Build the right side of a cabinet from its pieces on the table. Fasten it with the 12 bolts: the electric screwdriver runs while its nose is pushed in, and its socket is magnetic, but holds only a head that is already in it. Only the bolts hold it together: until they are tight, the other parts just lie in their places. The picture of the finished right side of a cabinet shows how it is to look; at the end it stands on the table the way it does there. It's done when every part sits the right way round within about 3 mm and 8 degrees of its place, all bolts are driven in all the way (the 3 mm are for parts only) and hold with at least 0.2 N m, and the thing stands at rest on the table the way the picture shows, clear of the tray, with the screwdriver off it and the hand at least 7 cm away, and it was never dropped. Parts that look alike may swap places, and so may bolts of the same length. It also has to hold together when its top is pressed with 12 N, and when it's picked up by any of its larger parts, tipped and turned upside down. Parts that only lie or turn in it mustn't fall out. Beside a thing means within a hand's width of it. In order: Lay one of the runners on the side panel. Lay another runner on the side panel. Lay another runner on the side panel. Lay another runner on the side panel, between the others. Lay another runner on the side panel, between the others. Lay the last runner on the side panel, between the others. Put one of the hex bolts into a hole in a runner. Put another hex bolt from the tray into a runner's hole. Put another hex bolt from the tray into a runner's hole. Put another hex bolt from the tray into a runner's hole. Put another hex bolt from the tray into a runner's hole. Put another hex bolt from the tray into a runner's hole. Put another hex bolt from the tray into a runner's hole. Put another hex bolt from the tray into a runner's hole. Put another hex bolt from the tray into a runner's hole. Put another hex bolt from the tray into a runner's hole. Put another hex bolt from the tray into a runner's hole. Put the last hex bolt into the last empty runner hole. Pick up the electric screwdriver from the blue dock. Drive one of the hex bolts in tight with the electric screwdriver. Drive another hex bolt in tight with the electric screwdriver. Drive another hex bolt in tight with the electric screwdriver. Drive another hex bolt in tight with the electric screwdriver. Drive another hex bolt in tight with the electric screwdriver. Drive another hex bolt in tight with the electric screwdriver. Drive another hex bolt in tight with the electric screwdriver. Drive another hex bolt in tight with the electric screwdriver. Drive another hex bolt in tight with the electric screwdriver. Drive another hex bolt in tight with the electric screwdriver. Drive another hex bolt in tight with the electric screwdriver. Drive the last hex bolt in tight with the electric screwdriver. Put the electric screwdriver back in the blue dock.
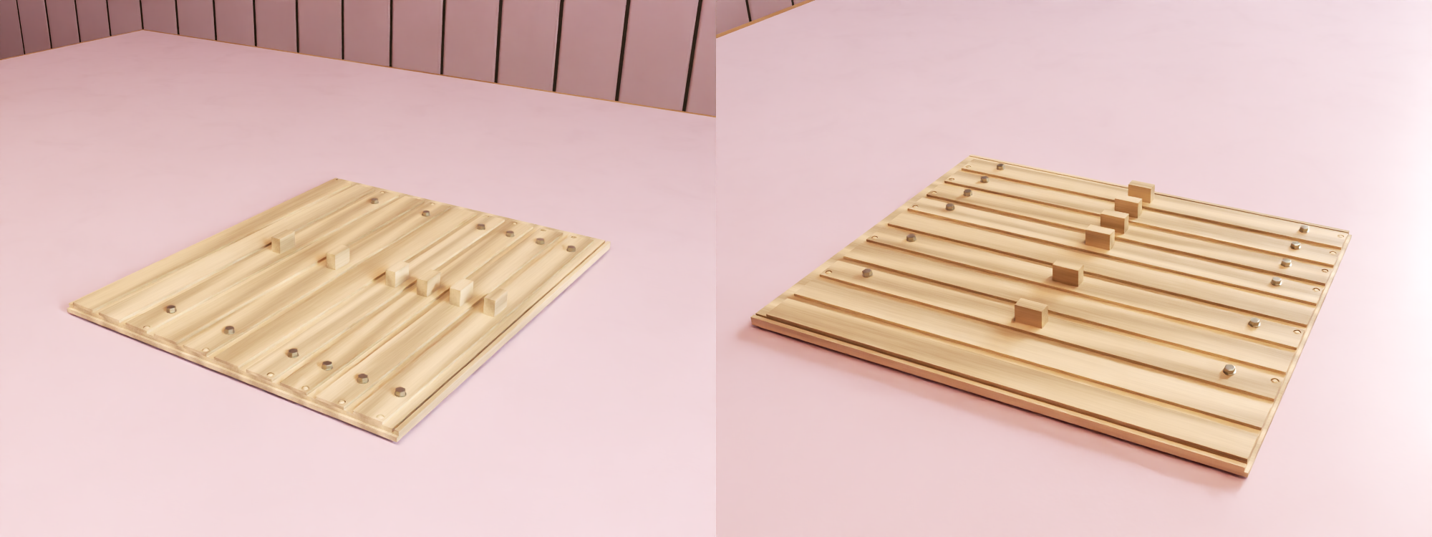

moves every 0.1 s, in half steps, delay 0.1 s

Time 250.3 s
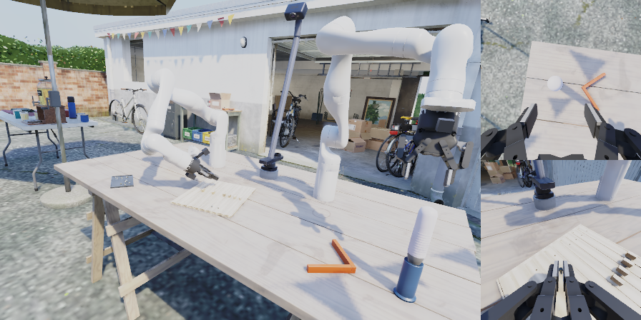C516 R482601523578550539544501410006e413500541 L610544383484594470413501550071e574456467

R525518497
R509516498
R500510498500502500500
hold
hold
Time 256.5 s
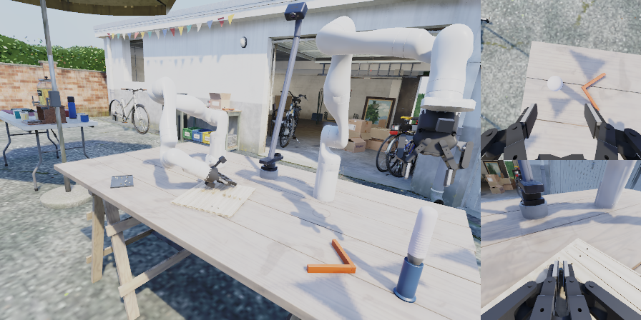C516 R501608527581543539543501410006e416508535 L610544383484594470413501550071e574456467

R502500498
hold
R500500500
hold
hold
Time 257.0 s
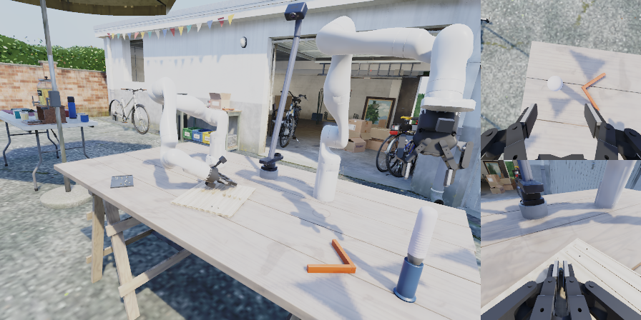C516 R501609527581543539543501410006e416508535 L610544383484594470413501550071e574456467

hold
hold
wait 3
R500502500
R498502500
R500502500
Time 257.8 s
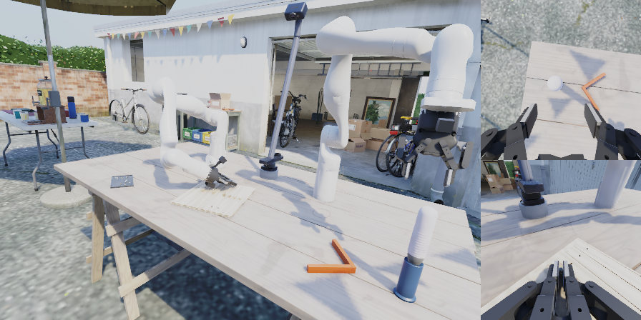C516 R501609527581543539543501410006e416508535 L610544383484594470413501550071e574456467

hold
R502502500
hold
hold
hold
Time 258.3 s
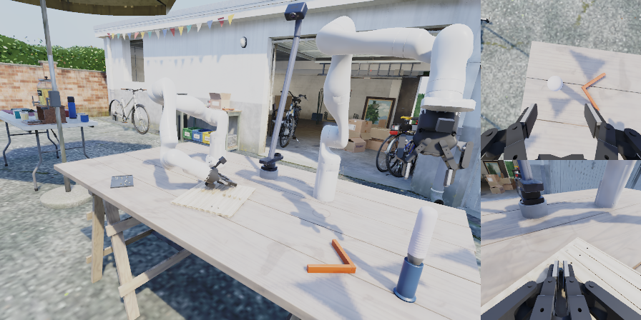C516 R501609527581543539543501410006e416509535 L610544383484594470413501550071e574456467

hold
hold
hold
hold
hold
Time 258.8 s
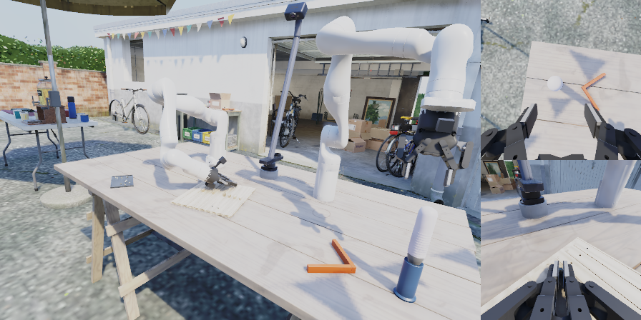C516 R501609527581543539543501410006e416509535 L610544383484594470413501550071e574456467

hold
hold
hold
hold
hold
